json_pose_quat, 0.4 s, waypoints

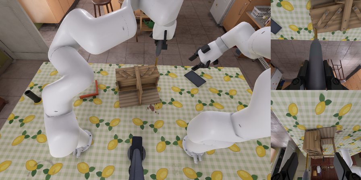R 480 -326 254, 0 57 -82, -100 -1 0, 75. L 527 -109 367, 33 1 -95, -3 100 0, 31. Camera -89 3 796, 55 2 -83, 4 -100 0
{"right": {"position": [0.480, -0.326, 0.254], "rotation": [0.211, -0.677, 0.672, 0.213], "gripper": 0.075}, "left": {"position": [0.527, -0.109, 0.367], "rotation": [0.166, -0.014, 0.986, 0.004], "gripper": 0.031}}

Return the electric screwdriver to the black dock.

{"left": {"position": [0.522, -0.092, 0.386], "rotation": [0.165, -0.052, 0.985, 0.010], "gripper": 0.001}}
